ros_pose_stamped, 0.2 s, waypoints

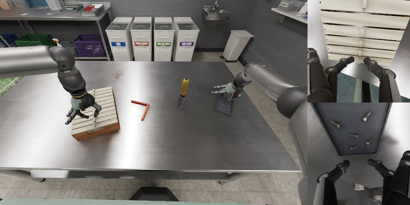R 752 -513 26, 36 -18 -91, 45 89 0, 44, tips 0 -32 145, 23 103 129, 0 30 147, -23 100 131. L 485 329 134, -2 7 -100, 35 -94 -7, 22, tips 0 21 145, 23 -101 131, 0 -19 146, -23 -101 131. Base. Camera 135 2 639, 66 1 -75, 2 -100 0
right_pose: {position: {x: 0.7523, y: -0.5134, z: 0.0262}, orientation: {x: 0.226, y: 0.952, z: -0.049, w: 0.202}}
right_gripper: {position: 0.0445}
right_thumb: {thumb_x: 0.0000, thumb_y: -0.0320, thumb_z: 0.1450}
right_index: {index_x: 0.0230, index_y: 0.1026, index_z: 0.1292}
right_middle: {middle_x: 0.0000, middle_y: 0.0302, middle_z: 0.1469}
right_ring: {ring_x: -0.0230, ring_y: 0.1005, ring_z: 0.1311}
left_pose: {position: {x: 0.4850, y: 0.3289, z: 0.1340}, orientation: {x: -0.984, y: -0.176, z: 0.005, w: 0.036}}
left_gripper: {position: 0.0222}
left_thumb: {thumb_x: 0.0000, thumb_y: 0.0212, thumb_z: 0.1449}
left_index: {index_x: 0.0230, index_y: -0.1006, index_z: 0.1310}
left_middle: {middle_x: 0.0000, middle_y: -0.0186, middle_z: 0.1465}
left_ring: {ring_x: -0.0230, ring_y: -0.1007, ring_z: 0.1309}
base: {forward: 0.0000, left: 0.0000, turn_left: 0.000}

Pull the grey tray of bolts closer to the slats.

right_pose: {position: {x: 0.7503, y: -0.5120, z: 0.0180}, orientation: {x: 0.227, y: 0.951, z: -0.049, w: 0.204}}
right_gripper: {position: 0.0450}
right_thumb: {thumb_x: 0.0000, thumb_y: -0.0325, thumb_z: 0.1450}
right_index: {index_x: 0.0230, index_y: 0.1021, index_z: 0.1295}
right_middle: {middle_x: 0.0000, middle_y: 0.0299, middle_z: 0.1471}
right_ring: {ring_x: -0.0230, ring_y: 0.1031, ring_z: 0.1285}
left_pose: {position: {x: 0.4847, y: 0.3286, z: 0.1343}, orientation: {x: -0.984, y: -0.177, z: 0.005, w: 0.036}}
left_gripper: {position: 0.0224}
left_thumb: {thumb_x: 0.0000, thumb_y: 0.0215, thumb_z: 0.1445}
left_index: {index_x: 0.0230, index_y: -0.1035, index_z: 0.1290}
left_middle: {middle_x: 0.0000, middle_y: -0.0180, middle_z: 0.1464}
left_ring: {ring_x: -0.0230, ring_y: -0.1029, ring_z: 0.1288}
base: {forward: -0.0001, left: 0.0000, turn_left: 0.000}
